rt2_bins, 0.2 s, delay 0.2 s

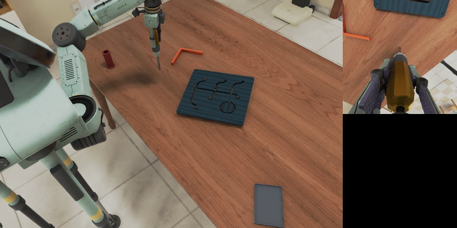R 675 251 266, -7 8 -99, -75 -66 0, 33. Base. Camera 178 -699 1014, 31 57 -76, 80 -58 -11

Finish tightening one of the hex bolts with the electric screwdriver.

0 142 96 127 128 128 128 255 128 128 128
